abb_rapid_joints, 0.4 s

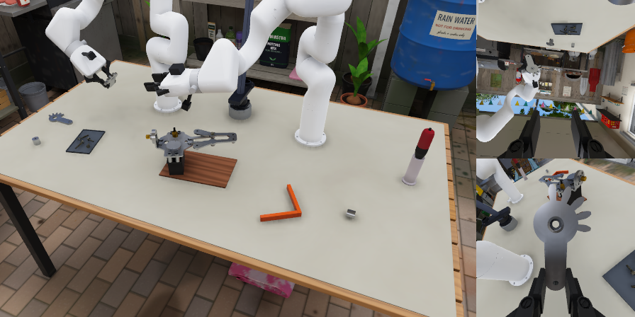R joints -12 -12 -48 138 18 93 -125, 251 -469 195, 3 77 -64, 90 -30 -33, 27. L joints 48 -2 -4 130 111 47 -124, 382 -148 312, 2 -98 -21, 99 5 -12, 44. Camera 1285 499 881, -72 -28 -64, -37 93 0
T_ROB_R: MoveAbsJ [-11.7,-12.2,-47.8,138.3,18.2,92.6,-124.7], vmax, fine, tool0;
T_ROB_R: g_MoveTo 26.8;
T_ROB_L: MoveAbsJ [48.3,-2.1,-4.4,130.0,110.7,47.3,-124.3], vmax, fine, tool0;
T_ROB_L: g_MoveTo 44.4;

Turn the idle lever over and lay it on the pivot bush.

T_ROB_R: MoveAbsJ [-5.4,-10.5,-45.3,139.4,32.7,99.8,-129.4], vmax, fine, tool0;
T_ROB_R: g_MoveTo 0.0;
T_ROB_L: MoveAbsJ [46.7,0.8,-5.7,131.1,119.8,60.6,-139.8], vmax, fine, tool0;
